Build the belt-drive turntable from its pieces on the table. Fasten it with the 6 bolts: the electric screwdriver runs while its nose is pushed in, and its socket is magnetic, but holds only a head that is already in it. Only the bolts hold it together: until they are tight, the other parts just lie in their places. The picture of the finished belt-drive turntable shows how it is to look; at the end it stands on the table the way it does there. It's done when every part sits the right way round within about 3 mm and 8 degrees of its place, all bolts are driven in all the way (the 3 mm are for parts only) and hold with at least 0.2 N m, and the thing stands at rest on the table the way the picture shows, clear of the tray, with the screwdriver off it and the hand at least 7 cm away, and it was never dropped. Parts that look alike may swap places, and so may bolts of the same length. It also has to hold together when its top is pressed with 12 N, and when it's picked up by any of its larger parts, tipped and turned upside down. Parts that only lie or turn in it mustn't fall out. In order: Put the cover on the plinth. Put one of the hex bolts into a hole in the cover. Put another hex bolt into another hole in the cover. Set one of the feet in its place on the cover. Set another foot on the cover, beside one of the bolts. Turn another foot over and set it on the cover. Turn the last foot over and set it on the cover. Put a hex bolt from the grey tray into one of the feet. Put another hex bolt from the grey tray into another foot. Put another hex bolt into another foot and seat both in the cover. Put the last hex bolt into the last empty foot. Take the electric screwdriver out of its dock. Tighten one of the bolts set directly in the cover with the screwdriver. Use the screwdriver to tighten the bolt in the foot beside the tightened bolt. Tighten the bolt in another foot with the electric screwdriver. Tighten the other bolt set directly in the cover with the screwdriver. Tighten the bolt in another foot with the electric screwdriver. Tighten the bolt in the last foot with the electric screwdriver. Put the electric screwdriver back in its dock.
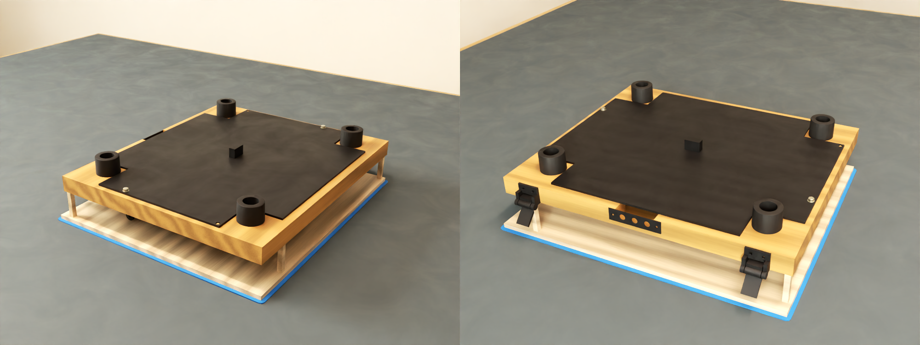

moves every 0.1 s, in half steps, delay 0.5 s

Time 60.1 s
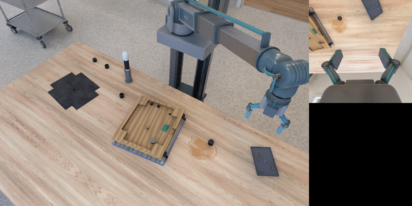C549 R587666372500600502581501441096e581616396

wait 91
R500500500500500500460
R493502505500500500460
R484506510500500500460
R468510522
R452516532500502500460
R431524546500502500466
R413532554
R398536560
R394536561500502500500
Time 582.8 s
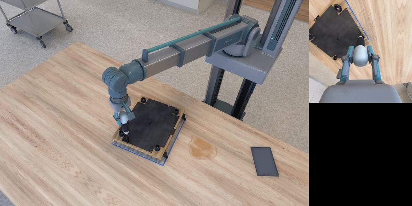C549 R460699403503600499417502444035e479645419

hold
hold
hold
hold
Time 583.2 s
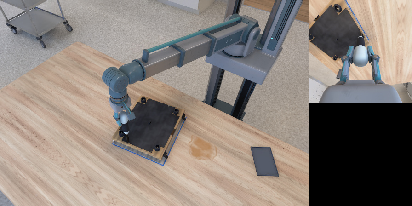C549 R460699403502600499417501444035e479646419

hold
R501500502
R501504502
R501506502
R501510502
hold
R500506500
R499502498
R499498498
hold
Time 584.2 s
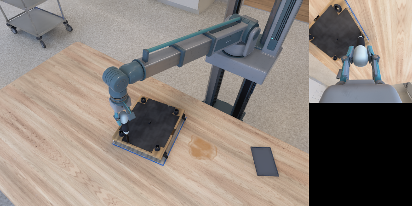C549 R461699403502600499417501444035e480646420

R502500499
R500500500
hold
hold
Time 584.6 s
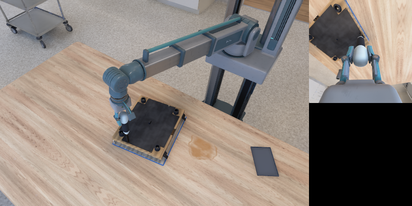C549 R461699403502600499417501444035e480646420

hold
hold
hold
hold
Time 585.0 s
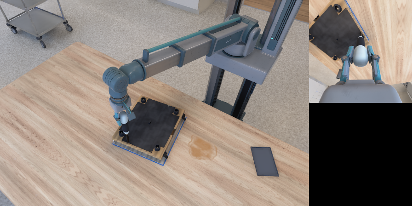C549 R461699403502600499417501444035e480646419

hold
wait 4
R500502500
R501506497
hold
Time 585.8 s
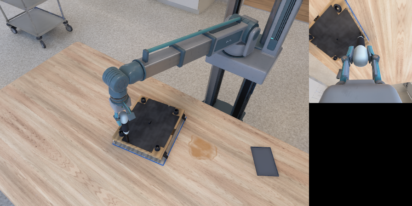C549 R461699403502600499417501444035e480646419

R501508497
R500508500
R500508500
R500508500
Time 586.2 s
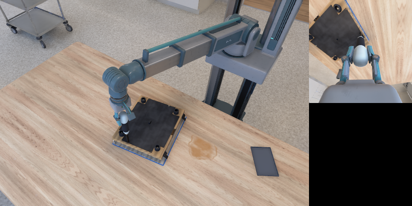C549 R461699403502600499417501444035e480646419

hold
hold
R500508500
hold
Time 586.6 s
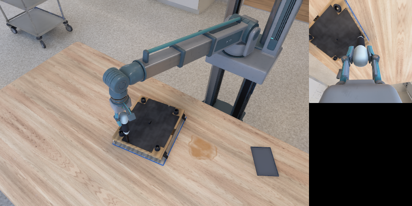C549 R461699403502600499417501444035e480646419

R500508500
hold
R499508498
hold
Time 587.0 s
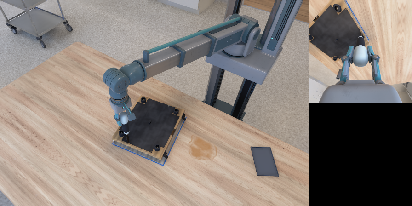C549 R461700403502600499417501444035e480646419

R499508498
R500508500
R500508500
hold
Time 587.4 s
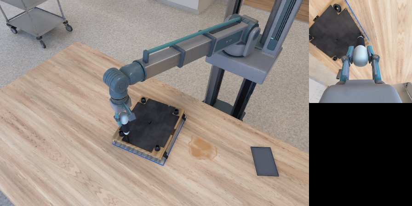C549 R461700403502600499417501444035e480647419

hold
hold
hold
hold
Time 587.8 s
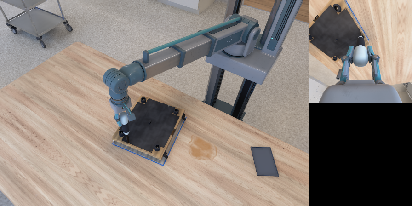C549 R461700403502600499417501444035e480647419

hold
hold
hold
R500508500
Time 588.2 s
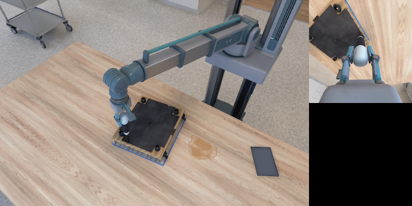C549 R461700403502600499417501444035e480647419

hold
hold
R499508498
hold
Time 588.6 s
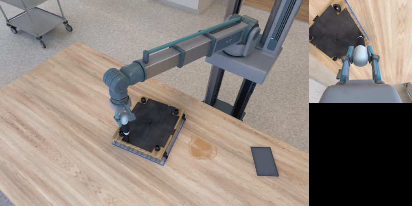C549 R461700403502600499417501444035e480647419

R499508498
R500508500
R500508500
hold
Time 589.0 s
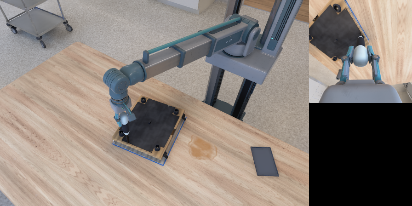C549 R461700403502600499417501444035e480647419

R500510500
hold
hold
hold
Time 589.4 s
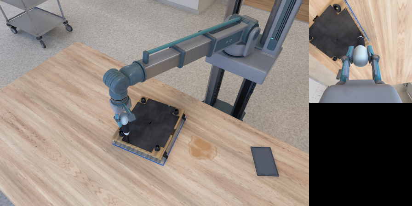C549 R461701403502600499417501444035e480647419

hold
hold
hold
hold
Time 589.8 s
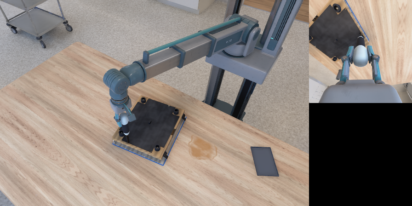C549 R461701403502600499418501443035e480647419

hold
hold
hold
hold
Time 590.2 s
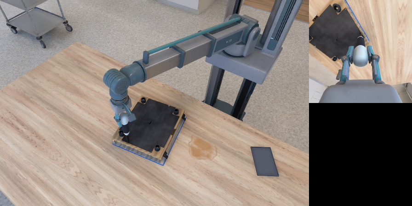C549 R461701403502600499417501444035e480647419

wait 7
R499506498
R501500497
R501492496
R499488498
R499480498
R501464497
R495452508
R479454529
R461464550
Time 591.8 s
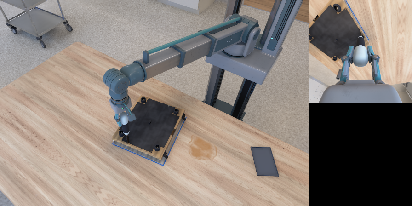C549 R461700402502600500417501444035e480647419

R451478565
R454494561
R465508549
R477512532
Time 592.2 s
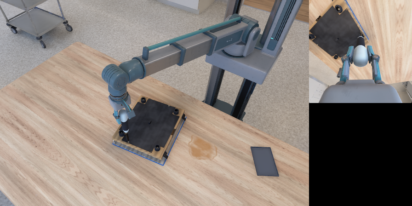C549 R460694403502600499417501444035e480643419

R489508517
hold
hold
hold
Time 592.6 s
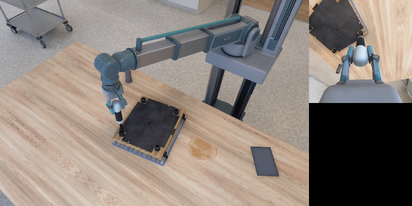C549 R452691413502600499417501444035e473639427

hold
hold
hold
hold
hold
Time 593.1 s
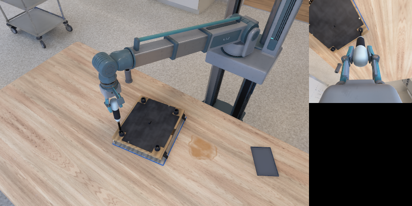C549 R450693416502600499417501444035e471641431

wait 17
R503500497
R504502494
R505504492
R505504492
R505506492
R504506494
R502506499
R501504502
R499504503
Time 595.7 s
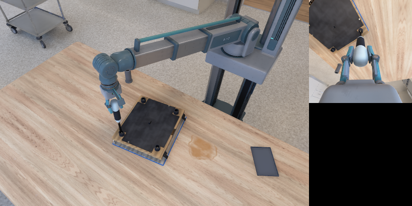C549 R451694415502600499417501444035e471641430

R500504500
R500504500
R500504500
hold
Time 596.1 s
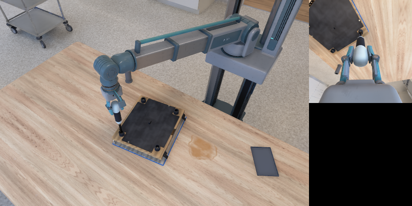C549 R451695414502600499417501444035e472642429

R500502500
hold
R500502500
hold
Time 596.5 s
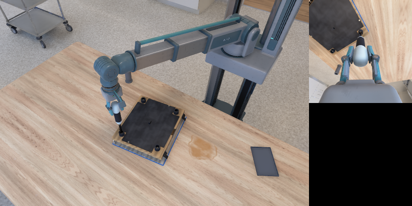C549 R451696414502600499417501444035e472643429

R500498500
hold
hold
hold
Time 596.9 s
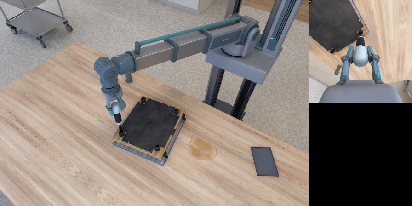C549 R451697414502600499417501444035e472644429

hold
hold
hold
hold
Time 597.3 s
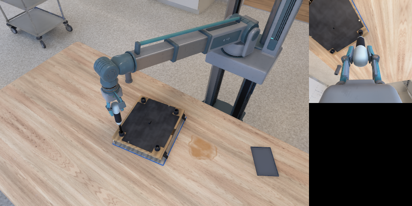C549 R451697414502600499417501444035e471644429

hold
R499502498
R501504497
R502508499
R500510500
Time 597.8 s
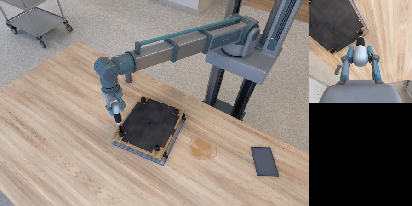C549 R451697414502600499417501444035e472644429

R500510500
hold
hold
R498508501
hold
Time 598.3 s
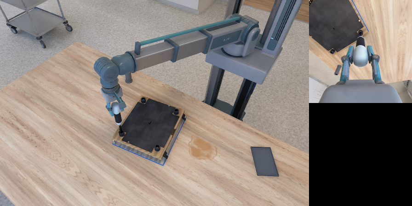C549 R452697414502600499417502444035e472644429

R498508501
hold
hold
R498508501
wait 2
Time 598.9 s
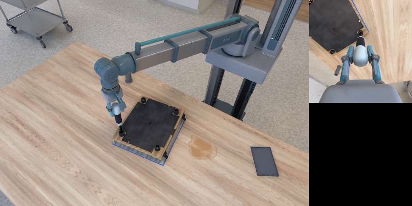C549 R452698414503600499417502444035e471645429

R498508501
hold
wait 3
R500508500
hold
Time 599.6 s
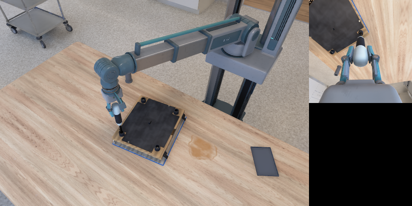C549 R452698414503600499417502444035e471645429

hold
R498508501
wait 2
R498504501
R497500503
R497498503
R499498503
R501498502
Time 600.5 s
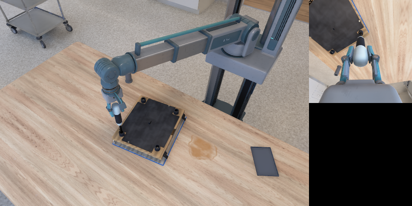C549 R452698414503600499417502444035e471645429

R501498502
hold
R498498501
hold
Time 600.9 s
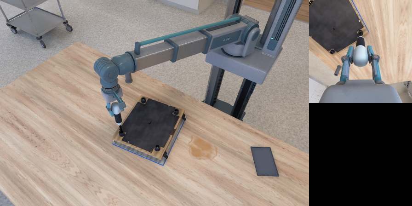C549 R451697414503600498417502444035e471645429

hold
R499498498
hold
hold
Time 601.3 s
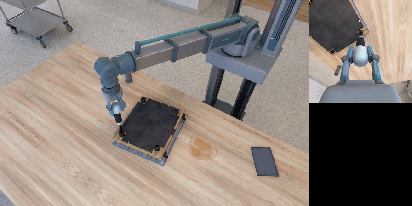C549 R452697414503600498417501444035e472644430

hold
hold
hold
R500502500
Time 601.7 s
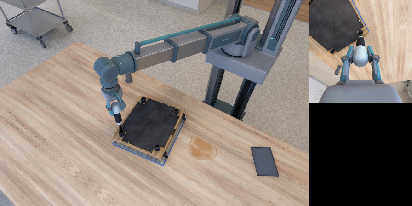C549 R451697414503600499417502444035e471644429

R500506500
R500510500
R500510500
R500510500
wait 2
R498508501
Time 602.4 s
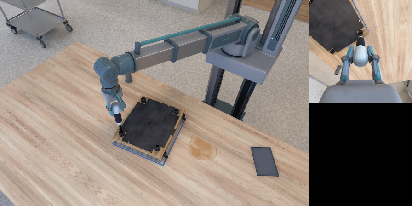C549 R452697414503600499417502444035e471644429

hold
hold
hold
R500508500
hold
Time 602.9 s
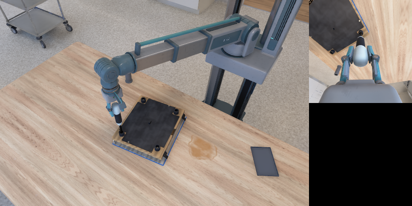C549 R452698414503600499417502444035e471645429

R500510500
hold
R498508501
hold
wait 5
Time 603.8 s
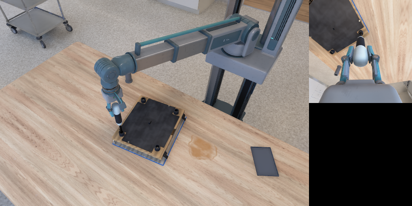C549 R452698414503600499417502444035e471645429

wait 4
R500506500
R500500500
R500496500
R500494500
R500494500
hold
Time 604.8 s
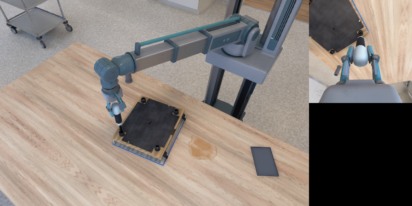C549 R451698414503600499417502444035e471645429

hold
hold
hold
hold
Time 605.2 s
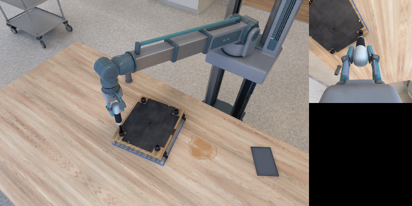C549 R452697414503600499417502444035e471644429

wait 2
R500496500
R500492500
R502486499
R502480499
R500478500
R499474504
R496474508
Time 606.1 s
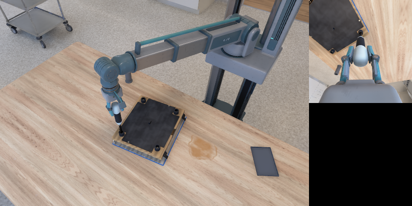C549 R451697414502600499417501444035e472644429

R493486511
R491500512
hold
hold
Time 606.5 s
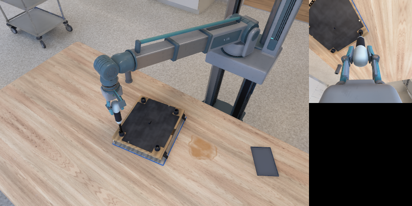C549 R452694414502600499417501444035e472642429

hold
hold
hold
R500498500
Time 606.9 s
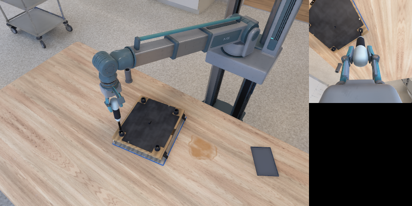C549 R451692416502600499417501444035e471640430

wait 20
R502500499
R503502497
R504506494
R504508492
R504508492
R504508492
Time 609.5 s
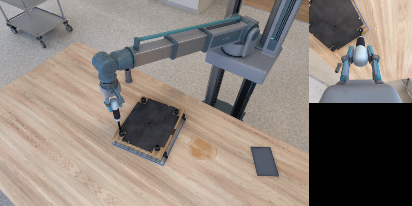C549 R450693416502600499417501444035e471640431

R502508495
R501510497
R500508500
R501506502
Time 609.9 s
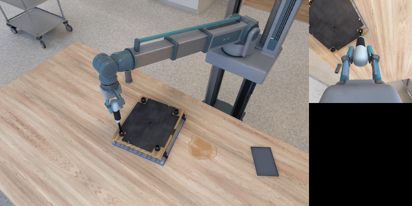C549 R451694415502600499417501444035e471641430

R501504502
R503504501
R502504499
hold
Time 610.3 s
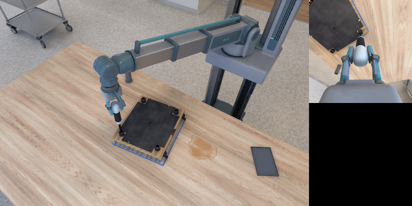C549 R451696414502600499417501444035e471643429

R500498500
hold
hold
hold
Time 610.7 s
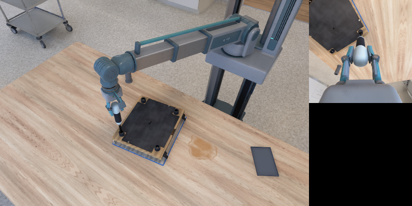C549 R451697414502600499417501444035e471644429

hold
hold
hold
hold
hold
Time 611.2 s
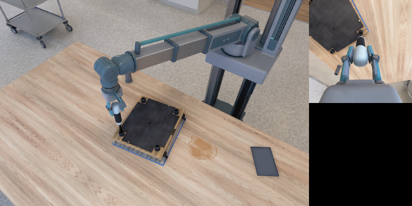C549 R451697414502600499417501444035e472644429

R500502500
R500506500
R500510500
R499512498
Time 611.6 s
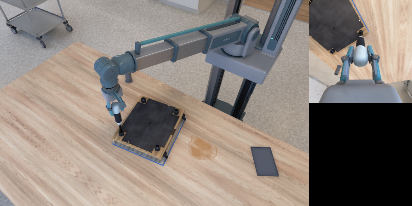C549 R451697414502600499417501444035e472644429

hold
hold
R500508500
hold
